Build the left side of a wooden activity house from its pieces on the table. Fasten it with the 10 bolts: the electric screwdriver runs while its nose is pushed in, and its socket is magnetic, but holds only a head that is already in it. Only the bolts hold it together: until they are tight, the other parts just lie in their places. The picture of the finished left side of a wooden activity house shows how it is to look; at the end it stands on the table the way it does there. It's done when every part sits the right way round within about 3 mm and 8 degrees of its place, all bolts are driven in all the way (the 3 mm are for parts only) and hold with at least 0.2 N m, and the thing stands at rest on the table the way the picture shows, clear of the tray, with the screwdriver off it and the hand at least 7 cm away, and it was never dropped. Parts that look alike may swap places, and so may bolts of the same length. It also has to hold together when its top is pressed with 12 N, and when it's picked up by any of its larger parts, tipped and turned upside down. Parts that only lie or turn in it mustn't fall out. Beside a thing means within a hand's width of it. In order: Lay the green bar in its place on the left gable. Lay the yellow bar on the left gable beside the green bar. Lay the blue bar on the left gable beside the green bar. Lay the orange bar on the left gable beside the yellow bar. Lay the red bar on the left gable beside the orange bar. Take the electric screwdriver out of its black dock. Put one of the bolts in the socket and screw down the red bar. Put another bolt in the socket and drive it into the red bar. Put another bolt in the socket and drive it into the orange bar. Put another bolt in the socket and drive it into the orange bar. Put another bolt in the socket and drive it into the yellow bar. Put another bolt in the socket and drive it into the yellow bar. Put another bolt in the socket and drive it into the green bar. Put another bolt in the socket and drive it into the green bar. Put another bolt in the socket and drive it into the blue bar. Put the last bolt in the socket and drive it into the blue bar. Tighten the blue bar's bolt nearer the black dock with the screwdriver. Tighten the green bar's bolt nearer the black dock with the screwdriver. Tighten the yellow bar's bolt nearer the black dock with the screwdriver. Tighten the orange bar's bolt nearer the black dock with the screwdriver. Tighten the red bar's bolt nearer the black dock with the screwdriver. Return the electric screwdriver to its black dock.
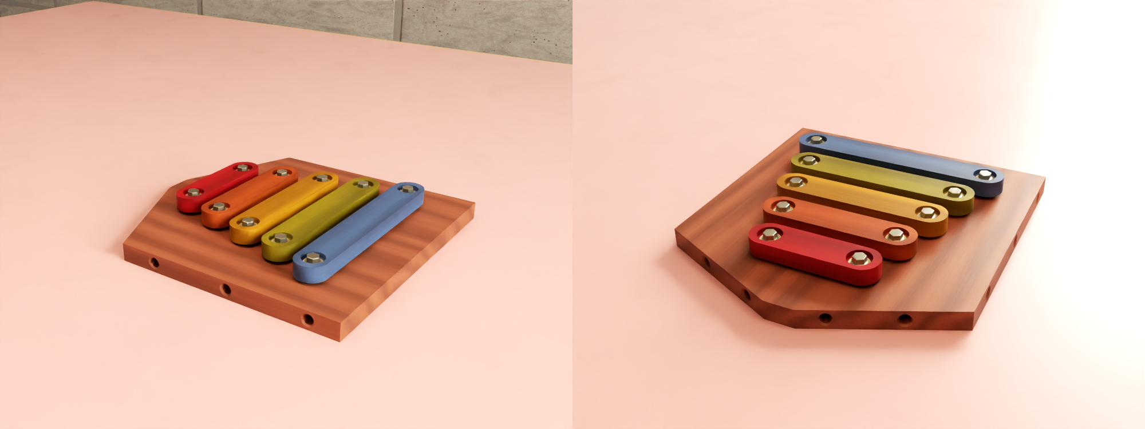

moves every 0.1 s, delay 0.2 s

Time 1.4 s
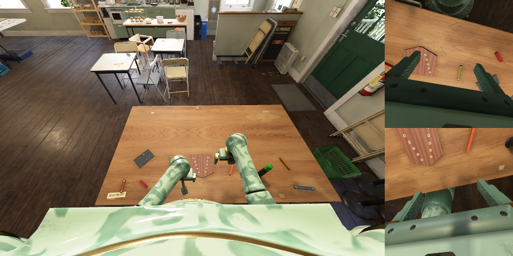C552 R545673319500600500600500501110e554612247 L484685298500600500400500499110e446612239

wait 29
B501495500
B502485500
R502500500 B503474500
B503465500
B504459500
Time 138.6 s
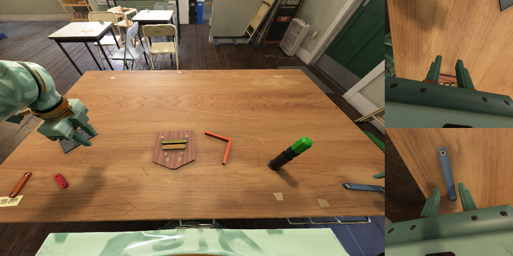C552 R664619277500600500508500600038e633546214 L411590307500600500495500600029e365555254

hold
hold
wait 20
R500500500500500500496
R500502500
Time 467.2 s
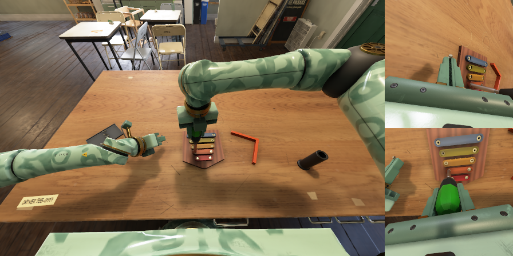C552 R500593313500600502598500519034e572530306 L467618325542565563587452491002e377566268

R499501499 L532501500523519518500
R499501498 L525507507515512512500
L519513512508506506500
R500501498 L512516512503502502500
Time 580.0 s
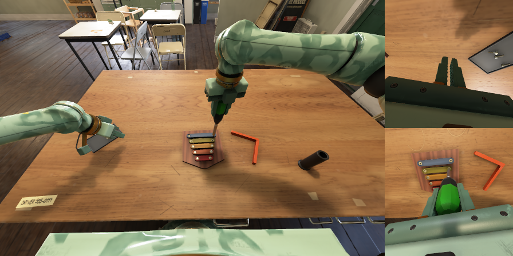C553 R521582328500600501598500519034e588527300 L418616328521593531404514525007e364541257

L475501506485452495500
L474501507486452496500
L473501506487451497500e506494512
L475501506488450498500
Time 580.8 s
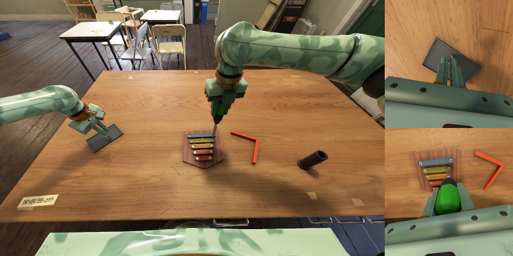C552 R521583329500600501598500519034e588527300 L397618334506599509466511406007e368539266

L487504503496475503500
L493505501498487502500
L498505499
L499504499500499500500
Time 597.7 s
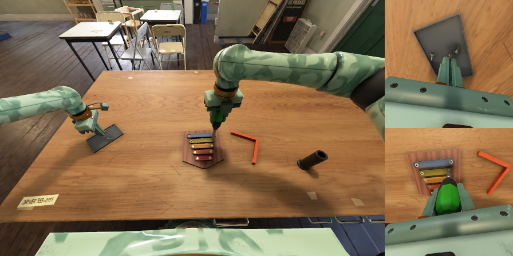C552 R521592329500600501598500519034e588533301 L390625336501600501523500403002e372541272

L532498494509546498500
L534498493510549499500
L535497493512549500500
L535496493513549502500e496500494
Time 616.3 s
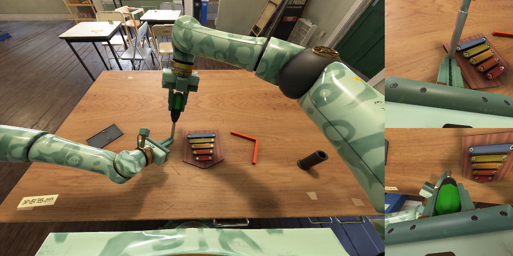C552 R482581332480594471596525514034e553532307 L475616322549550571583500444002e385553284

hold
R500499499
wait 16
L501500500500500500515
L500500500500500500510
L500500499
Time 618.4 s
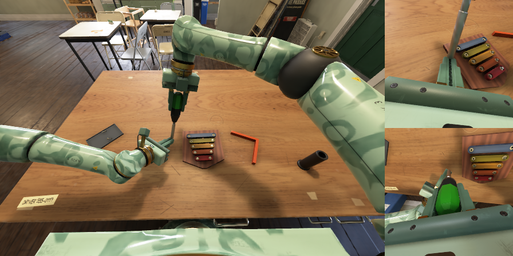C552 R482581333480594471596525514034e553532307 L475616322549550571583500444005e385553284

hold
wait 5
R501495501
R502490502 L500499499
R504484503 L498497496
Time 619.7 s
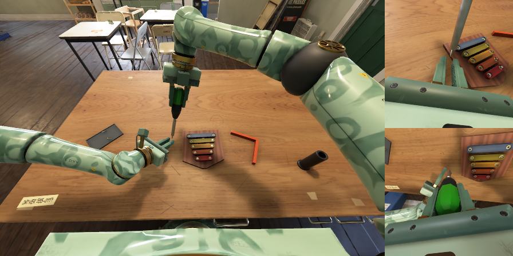C552 R484577334480594472596525514034e553529307 L474615320549550571583499444012e384553282

R526510484518500488500 L468497494482487491500e474486472
R519511487514499491500 L460502503473480487500
R511509493507499495500 L454504511468475485500
R505507497502500497500 L451505514466470484500
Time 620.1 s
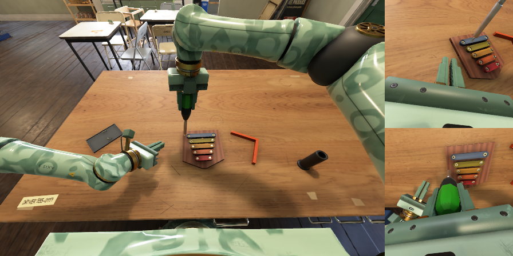C552 R493578329494600494598507518034e563523306 L464613316546557568587486453005e374549273

R502506499 L451505514467467486500e488480482
R500503499 L451504514468465488500
R500501499 L451504513469463490500
L451504514470461493500e500488500
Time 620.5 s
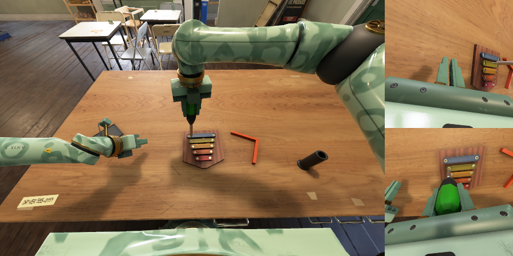C552 R496582328500600500598500519034e565523306 L445615320535577554589456504005e367539264

L451504513472460496500e502496504
L451503513473458498500
L450503513475457500500
R500498500501500500500 L451502513478457503500
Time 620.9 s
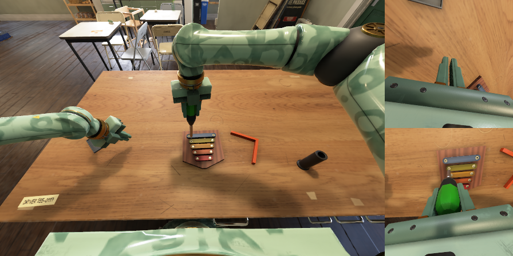C552 R496583328500600501598500519034e565524306 L425617327522592533564461567005e366535262

L453502512480459506500
L462503510484466506500
L472504508488475505500
L484506503493486504500e507505511
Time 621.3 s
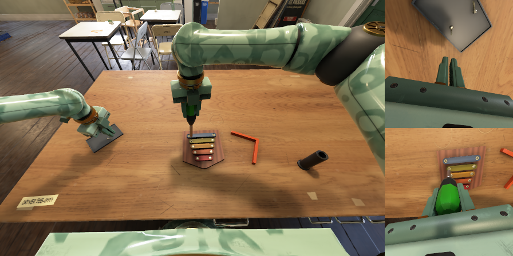C552 R496583327500600501598500519034e565523306 L405618332507599511512489599005e370532268

L493506501
L498505500
L500503500500500501500
hold
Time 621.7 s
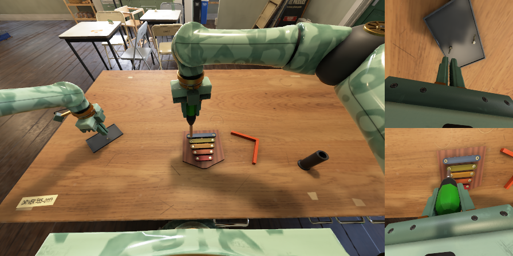C552 R496582327500600501598500519034e566523306 L397620334501600500488500599005e373533273

hold
hold
hold
hold
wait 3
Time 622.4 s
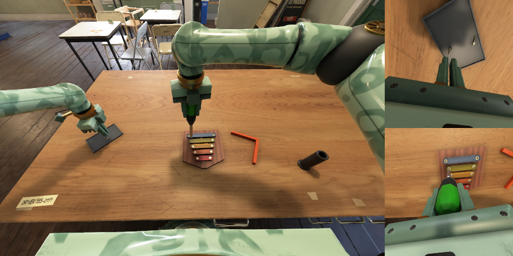C552 R496582327500600501598500519034e566523306 L397621334500600500488500599005e373533274

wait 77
R501500499
R501503499
R501508499
R500511498
R500512498
R500509499
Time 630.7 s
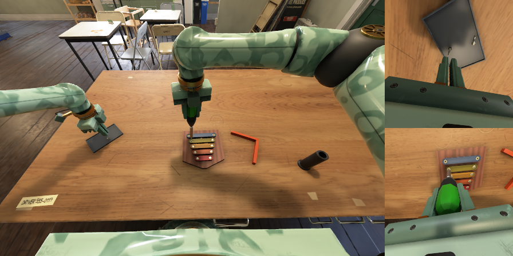C552 R496585327500600501598500519034e566524306 L397621334500600500488500599005e373533274

R500506499
R500503499
R500501499
R500500500
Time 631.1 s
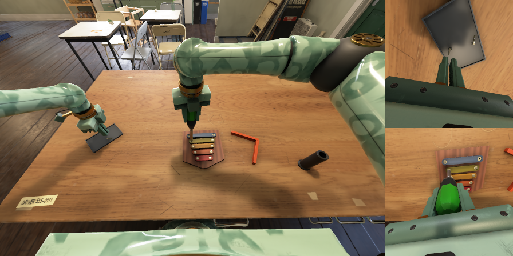C552 R496589327500600501598500519034e566527306 L397621334500600500488500599005e373533274

hold
R499498499
R499498498
hold
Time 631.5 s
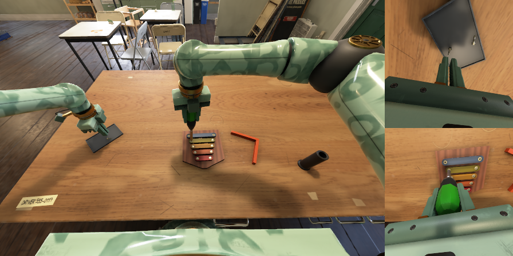C552 R496590327500600501598500519034e566528306 L397621334500600500488500599005e373533274

R501498498
R502498499
hold
R501499501
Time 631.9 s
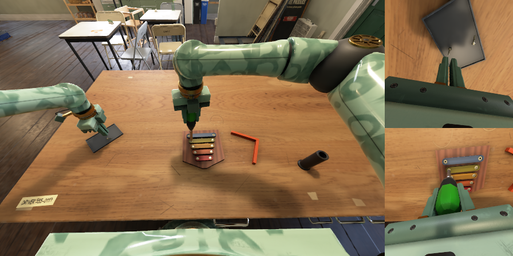C552 R496590327500600501598500519034e566528306 L397621334500600500488500599005e373533274

hold
R500499500
R499499499
hold
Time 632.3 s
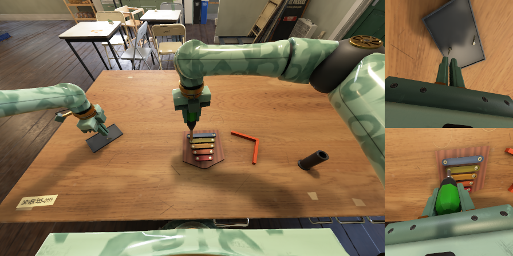C552 R496590327500600501598500519034e566528306 L397621334500600500488500599005e373533274

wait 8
R500499499
R500500499
R500501499
R500502500
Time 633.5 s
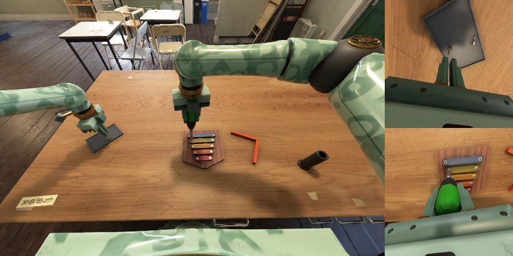C552 R496590327500600501598500519034e566528306 L397621334500600500488500599005e373533274

R500503500
R501502499
R501501499
hold
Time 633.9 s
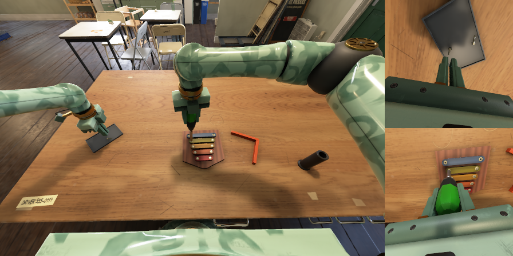C552 R496591327500600501598500519034e565529306 L397621334500600500488500599005e373533274

hold
hold
hold
hold
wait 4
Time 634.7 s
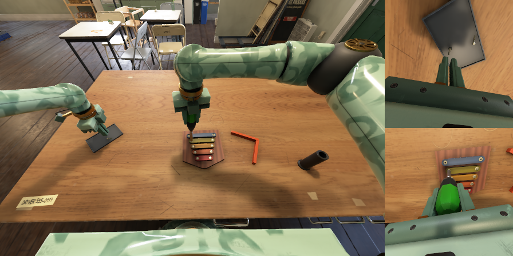C552 R496592327500600501598500519034e566529307 L397621334500600500488500599005e373533274

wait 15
L500500499500498500500
L499499500500492500500
L497499501500483500500
L496498503500471500500
L494498504500461500500
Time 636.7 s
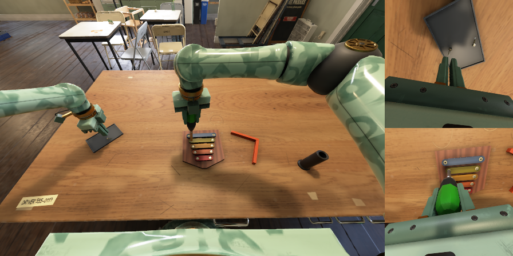C552 R496592327500600501598500519034e566529307 L397621334500600500480500598005e373533274

L493498505500456500500
L493498505500454500500e501501501
L493498505500453500500
L493498504500452500500
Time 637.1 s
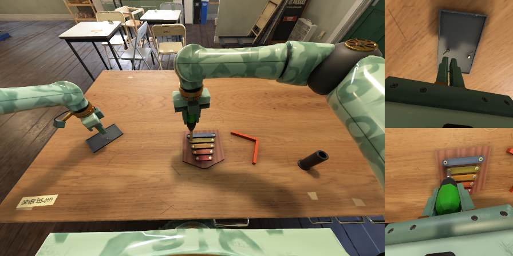C552 R496592327500600501598500519034e566529307 L394620336500600499431501573005e374533274

L493498504500452501500e500501500
L493497505500452501500
L492498505500452500500
L493497505501452500500
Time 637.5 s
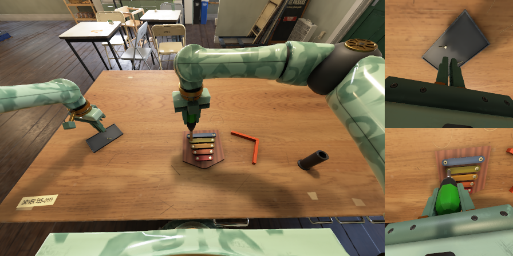C552 R496592327500600501598500519034e566529306 L391620338500600500401500512005e374533275

L493498504500452500500e501501501
L493498504500453500500
L493498505500453500500
L493498505500452500500e502502502
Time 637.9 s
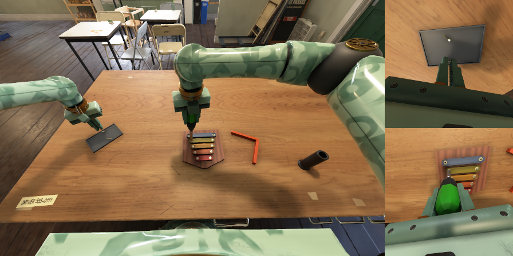C552 R496591327500600501598500519034e566529307 L388619340501600499416500446005e375533276

L493498505500452500500
L493498504500453500500
L494498504500454501500
L494499504500459501500e501502501
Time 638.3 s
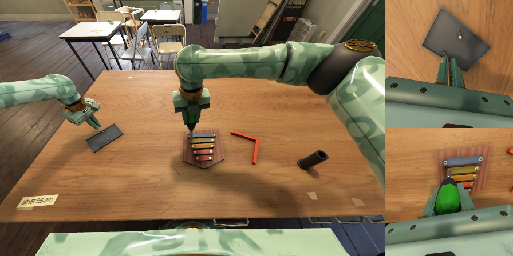C552 R496592327500600501598500519034e566529307 L385619342501600500469500405005e376534277

L495501503501468500500
L497503502501479500500
L499504501500490500500
L500505500
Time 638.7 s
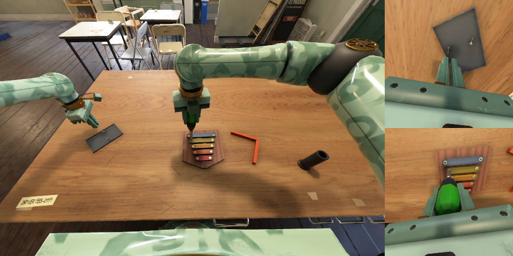C552 R496592327500600501598500519034e566529306 L383618343501600500522500402005e376534278

L500504499
L501502499
hold
L500500500
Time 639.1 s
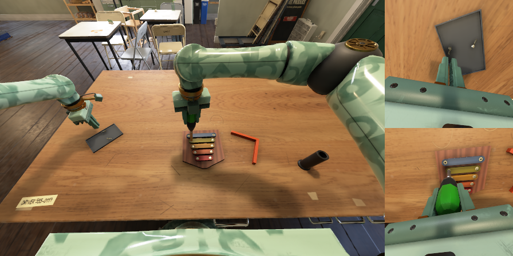C552 R496592327500600501598500519034e566529306 L383620344501600500527500404005e377535278

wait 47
L500501499500499500500
L500504499
L500508499500498500500
L501512500500498500500
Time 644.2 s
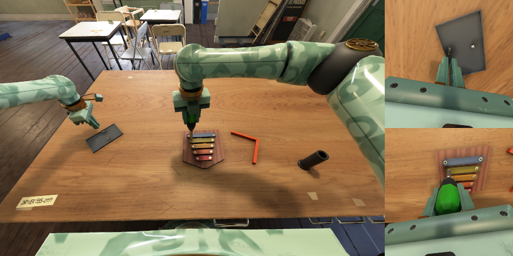C552 R496591327500600501598500519034e566529306 L383621344501600500527500404005e377535279

L501515500500498500500
L500514499501498500500
L500512499501498500500
L500509499
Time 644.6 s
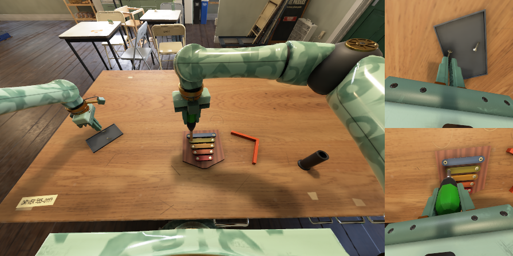C552 R496591327500600501598500519034e566529306 L383626344501600499530499405005e378537280

L500507500
L499504500
L500502500
L502500500500501500500
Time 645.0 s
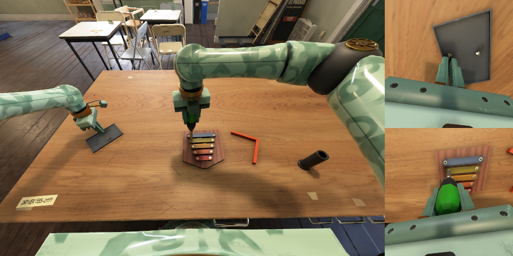C552 R496591327500600501598500519034e566529306 L383630344501600500531500405005e379540280

L504500500
L506499501500502500500
L507499501500503500500
L507499501500503500500
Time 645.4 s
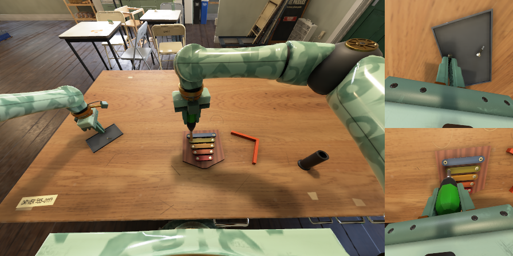C552 R496591327500600501598500519034e566529306 L383631344501600500531500405005e379540281

L507500501500503500500
L507500501
L507500500500502500500
L505499500500502500500
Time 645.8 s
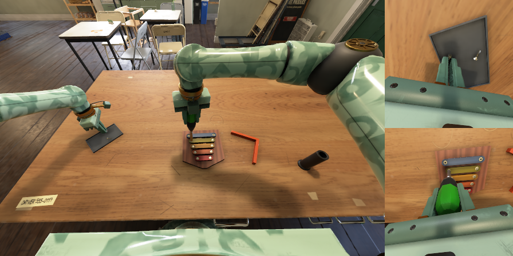C552 R496591327500600501598500519034e566529306 L386631344501600500527500404005e380540281

L503499500500502500504
hold
L500500499
L499501499
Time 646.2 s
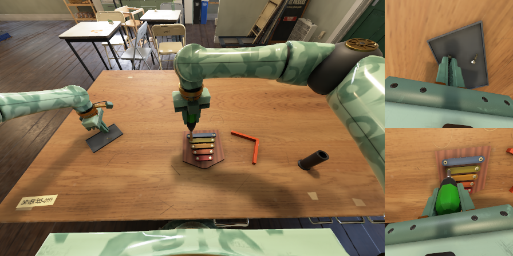C552 R496591327500600501598500519034e566529306 L388631344501600500524500403008e380540282

hold
L499502500
L500502500
L500502500
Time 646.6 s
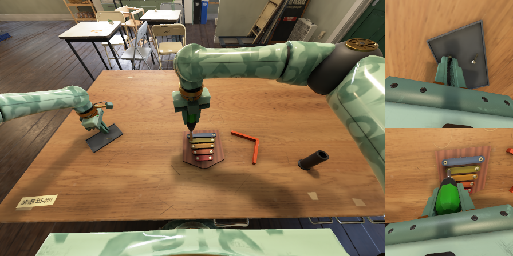C552 R496591327500600501598500519034e566529306 L388631344501600500524500403008e380540282

hold
hold
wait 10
L500501500500500500492
hold
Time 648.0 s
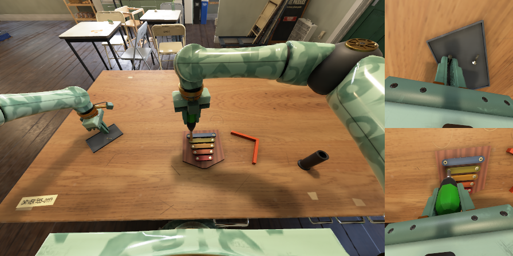C552 R496591327500600501598500519034e566529307 L388632345501600500524500403008e380541282

L500501499
hold
hold
hold
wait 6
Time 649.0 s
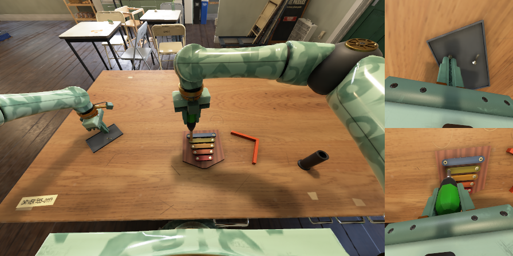C552 R496592327500600501598500519034e566529307 L388632345501600500524500403002e380541282

hold
hold
hold
hold
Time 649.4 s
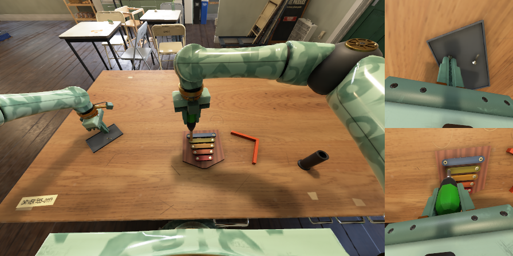C552 R496591327500600501598500519034e566529307 L388632345501600500524500403002e380541282

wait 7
L500500499
L500497499
L501492499500501500500
L504485499501505500500
L509482497502512499500
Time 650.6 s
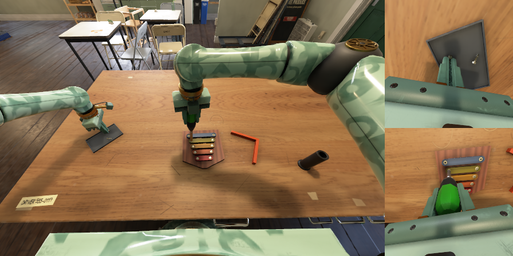C552 R496591327500600501598500519034e566529306 L388632344501600500524500403002e380541282

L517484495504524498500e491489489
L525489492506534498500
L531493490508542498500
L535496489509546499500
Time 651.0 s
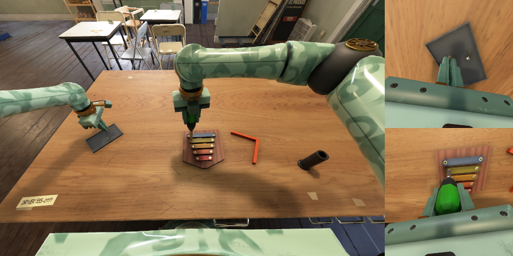C552 R496592327500600501598500519034e566529306 L391626343502600503506503400002e377537279

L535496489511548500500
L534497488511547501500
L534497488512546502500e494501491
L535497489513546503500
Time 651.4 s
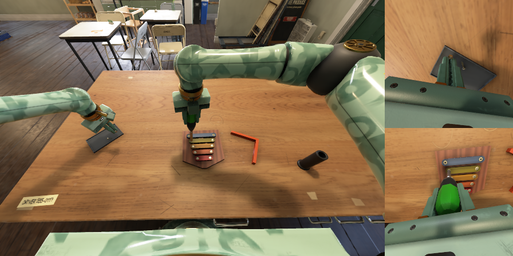C552 R496592327500600501598500519034e566529307 L405624339508599513445515418003e373537273

L535497489514546505500
R500501499 L534497489515546507500
R500502499 L534497489516546508500
R500503500 L535497489516545508500
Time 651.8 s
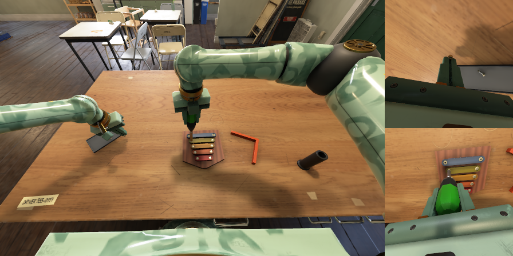C552 R496592327500600501598500519034e566529307 L419623335515596524406522474002e371539270

R500503500 L535497489517544510500e502502503
R500503500 L535496489518544511500
R500503500 L534496489519543512500
L534497488519542513500
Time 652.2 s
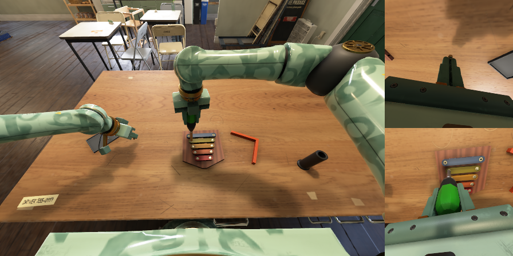C552 R496593328500600501598500519034e565530307 L433622330522591534409507541002e371540270

L534498489520541515500e508504511
Re501506500 L535497489522540516500
R500502499 L535496489522539517500
L534496488523539518500
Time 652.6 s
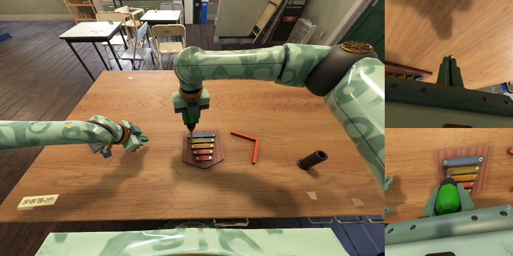C552 R496593328500600501598500519034e565530307 L448621326529586543451475583002e373542273

R500502499 L534496489523538519500
R501502499 L534496489524537519500e519504521
L534496488525536521500
L534496488525535522500
